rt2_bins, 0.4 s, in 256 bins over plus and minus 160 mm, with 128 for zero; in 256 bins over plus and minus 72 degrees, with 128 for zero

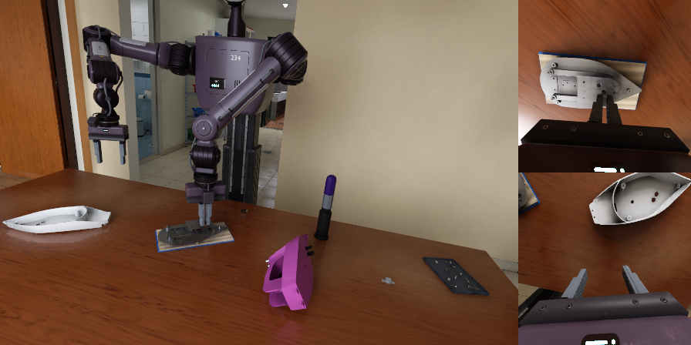R 406 -300 172, 0 0 -100, 35 -94 0, 65. L 468 81 56, 0 1 -100, -62 79 1, 7. Base. Camera 1187 418 493, -92 -23 -32, -27 96 8

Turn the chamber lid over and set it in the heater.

0 128 128 128 128 128 128 105 129 127 123 128 127 128 255 128 128 128
